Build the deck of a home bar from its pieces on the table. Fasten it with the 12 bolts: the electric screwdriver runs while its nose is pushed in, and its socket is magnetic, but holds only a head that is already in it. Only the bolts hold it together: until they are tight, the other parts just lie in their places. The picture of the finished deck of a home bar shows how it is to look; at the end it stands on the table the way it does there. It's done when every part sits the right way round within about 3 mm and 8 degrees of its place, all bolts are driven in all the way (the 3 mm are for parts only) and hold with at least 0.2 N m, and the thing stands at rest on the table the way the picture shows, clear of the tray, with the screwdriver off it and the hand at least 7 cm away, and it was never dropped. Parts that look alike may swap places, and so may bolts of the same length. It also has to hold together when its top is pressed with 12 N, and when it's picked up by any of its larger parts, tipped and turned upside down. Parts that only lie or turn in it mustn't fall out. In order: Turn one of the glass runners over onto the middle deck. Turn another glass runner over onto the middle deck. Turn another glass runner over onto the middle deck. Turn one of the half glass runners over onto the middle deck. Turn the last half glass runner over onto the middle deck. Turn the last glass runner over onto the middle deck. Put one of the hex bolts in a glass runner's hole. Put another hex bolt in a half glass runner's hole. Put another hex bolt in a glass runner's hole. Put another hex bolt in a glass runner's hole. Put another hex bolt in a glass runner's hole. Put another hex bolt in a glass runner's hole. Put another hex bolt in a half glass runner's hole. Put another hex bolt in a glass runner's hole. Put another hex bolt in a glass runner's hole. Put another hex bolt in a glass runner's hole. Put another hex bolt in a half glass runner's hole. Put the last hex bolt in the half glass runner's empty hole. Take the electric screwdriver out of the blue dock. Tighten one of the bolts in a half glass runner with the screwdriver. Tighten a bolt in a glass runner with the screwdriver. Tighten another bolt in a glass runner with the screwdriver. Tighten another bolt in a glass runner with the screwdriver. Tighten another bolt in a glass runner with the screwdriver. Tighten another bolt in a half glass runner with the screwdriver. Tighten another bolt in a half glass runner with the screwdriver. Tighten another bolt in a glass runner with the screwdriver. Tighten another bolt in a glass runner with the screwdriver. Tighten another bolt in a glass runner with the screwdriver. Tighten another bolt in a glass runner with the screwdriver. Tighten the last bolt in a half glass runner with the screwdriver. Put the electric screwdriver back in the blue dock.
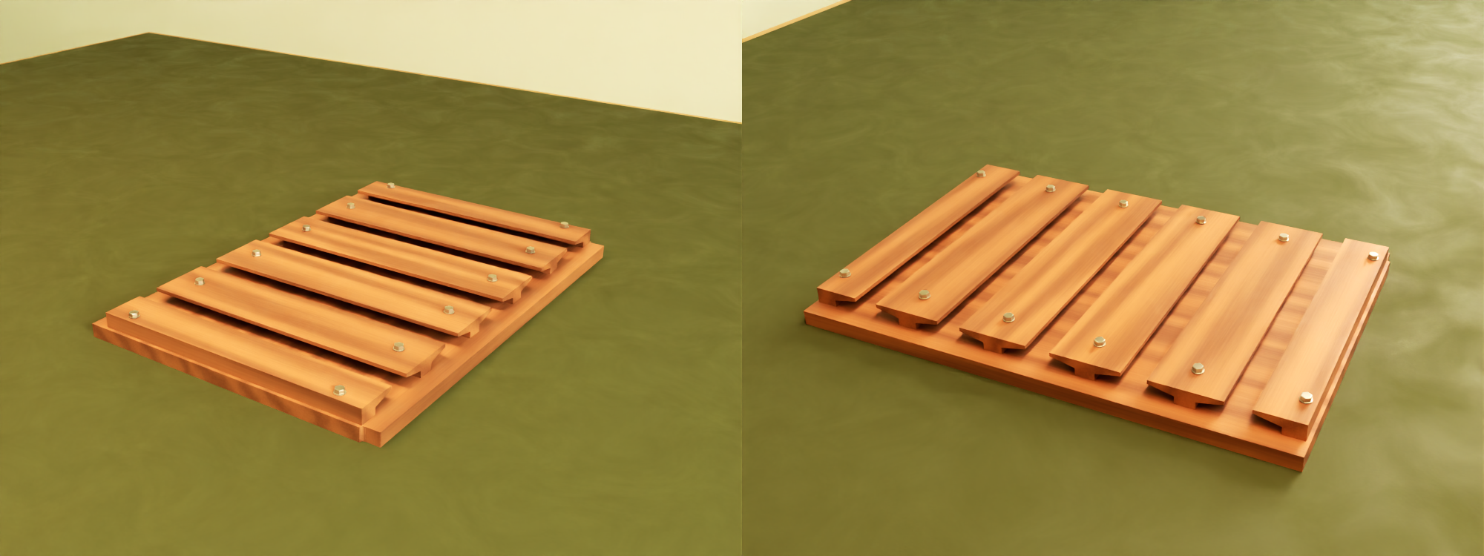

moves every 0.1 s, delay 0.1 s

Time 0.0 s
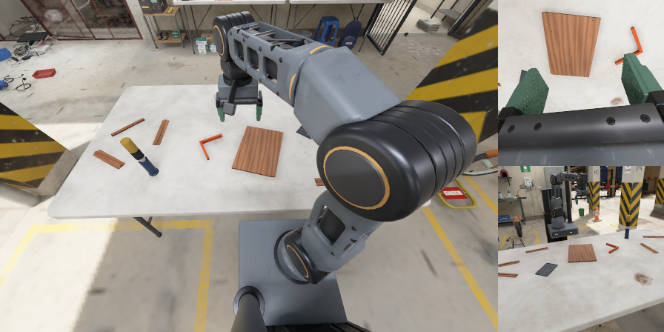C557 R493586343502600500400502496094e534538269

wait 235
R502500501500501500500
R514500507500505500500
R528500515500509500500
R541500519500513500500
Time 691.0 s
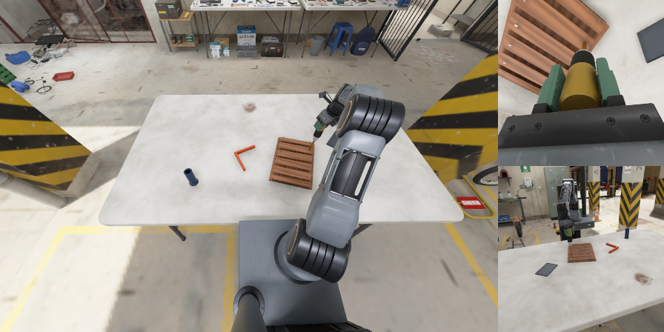C557 R586646397487597521587500550038e563564314

hold
hold
hold
R500503500
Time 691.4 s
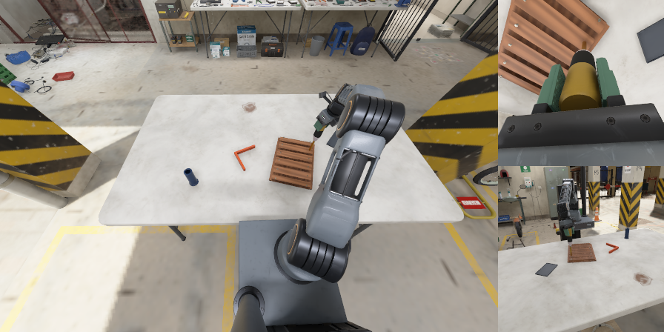C557 R586646397487597521587500550038e563564314

hold
hold
hold
hold
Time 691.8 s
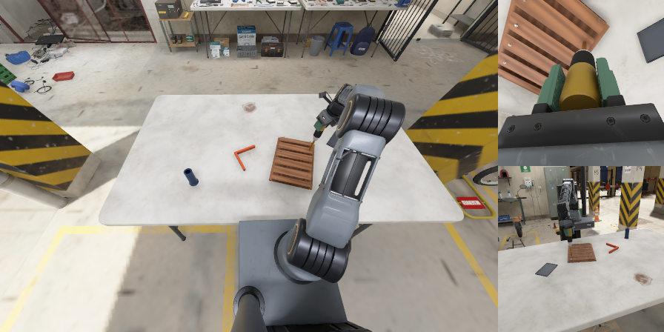C557 R586646397487597521587500550038e563564314

R500503500
hold
hold
R500503500
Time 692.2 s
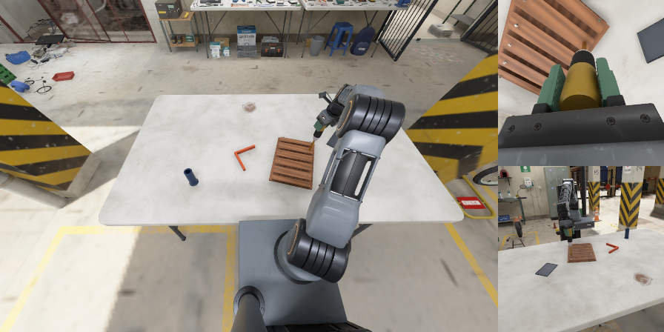C557 R586646397487597521587500550038e563564314

hold
hold
R500503500
hold
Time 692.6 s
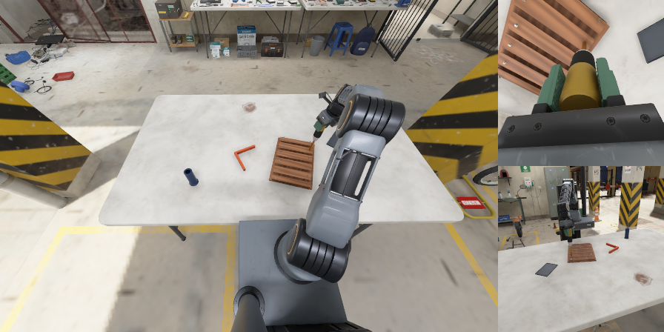C557 R586646397487597522587500550038e563564314

hold
hold
R500503500
hold
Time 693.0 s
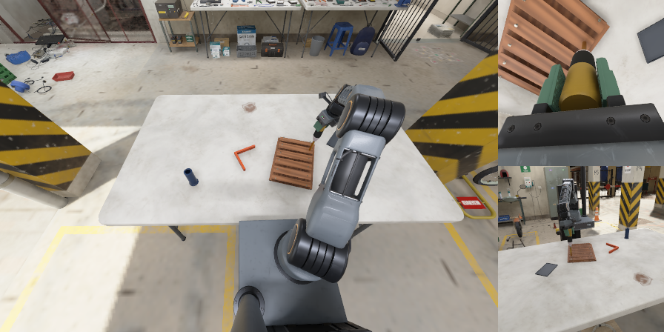C557 R586646397487597522587500550038e563564314

hold
R500503500
hold
hold
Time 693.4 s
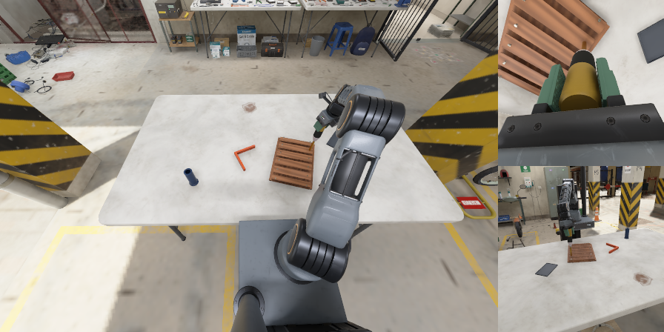C557 R586646397487597522587500550038e563564314

R500503500
hold
R500503500
hold
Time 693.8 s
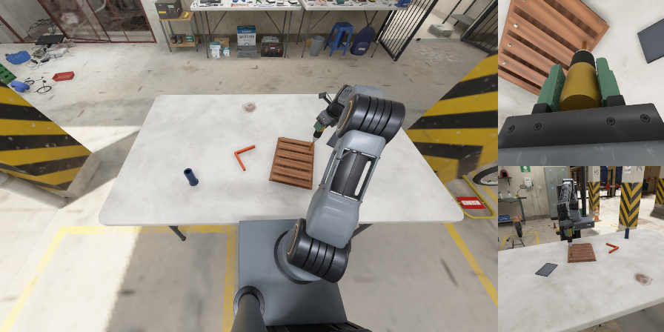C557 R586646397487597522587500550038e563564314

hold
R500503500
hold
R500503501
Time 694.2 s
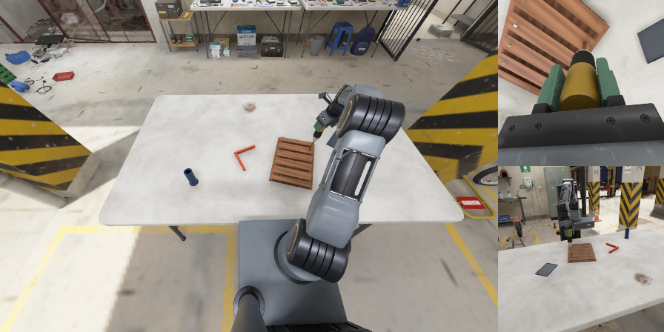C557 R586647397487597522587500550038e563564314

hold
hold
R500504500
hold
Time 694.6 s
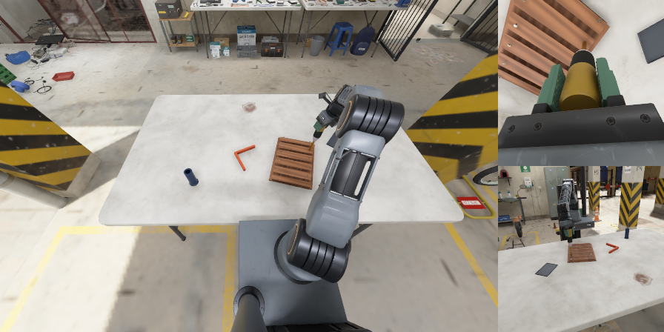C557 R586647397487597521587500550038e563565314

hold
hold
hold
hold
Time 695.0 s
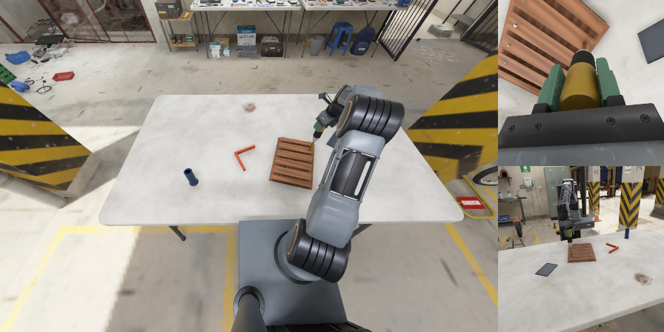C557 R586647397487597521587500550038e563565314

hold
R500503501
hold
hold
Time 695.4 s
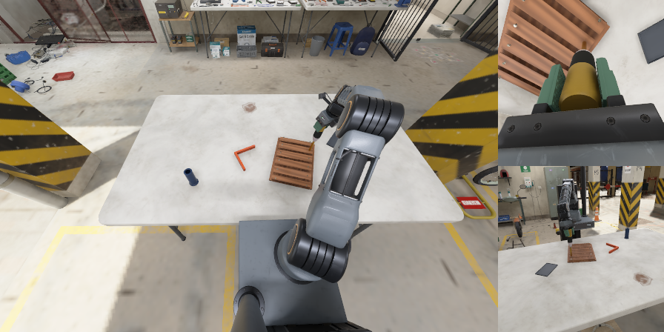C557 R586647397487597521587500550038e563565314

hold
R500503500
hold
R500503500
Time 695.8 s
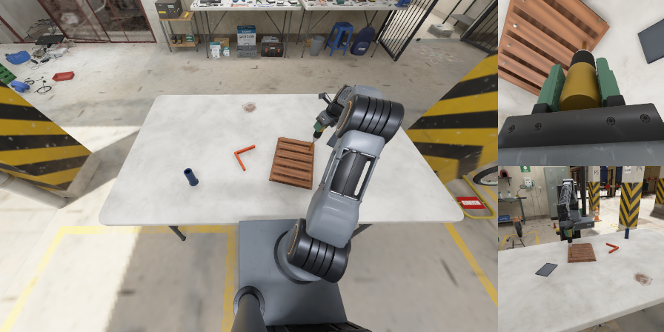C557 R586647397487597521587500550038e563565314

hold
hold
hold
R500503500
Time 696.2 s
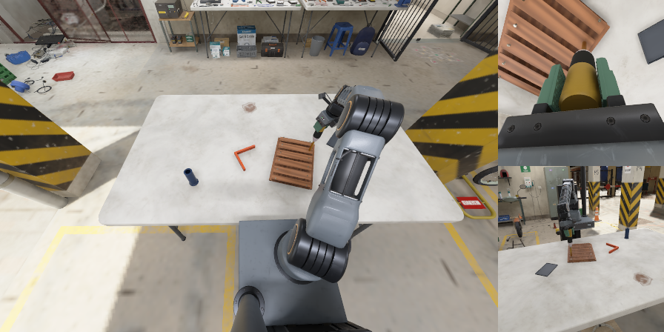C557 R586647397487597521587500550038e563565314

hold
hold
hold
hold
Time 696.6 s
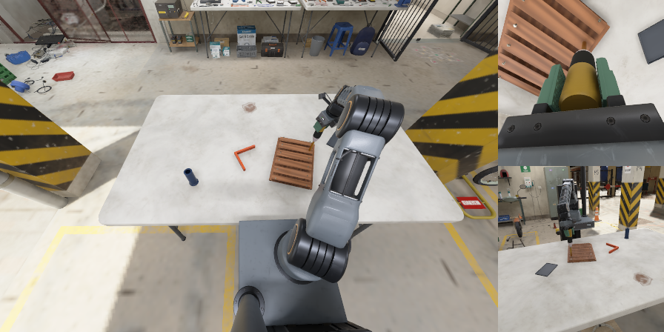C557 R586647397487597521587500550038e563565314

hold
hold
hold
R500501500
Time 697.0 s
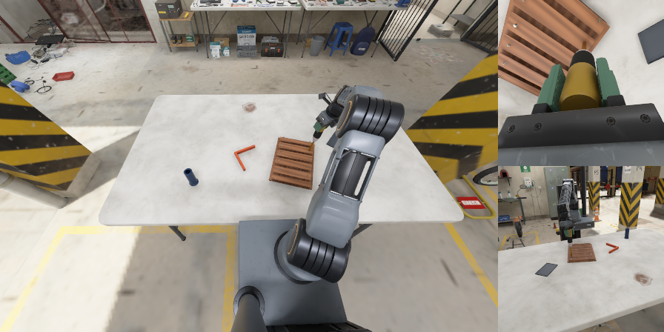C557 R586647397487597521587500550038e563565314

R500499500
R492499495503500495500
R481500489506500488500
R473502485508500484500
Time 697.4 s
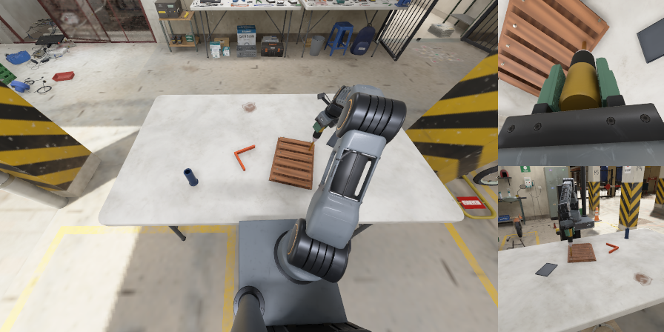C557 R583647396492597524586495550038e562563313

R473505485508501484500
R475506486507501485500
R476506486507500486500
R482503489505499490500
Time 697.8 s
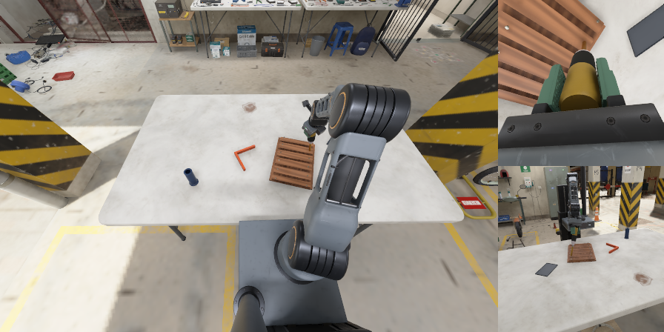C557 R573649390517591538582466546038e551553305

R491497494502500497500
R499494496
R503494494
R503496493
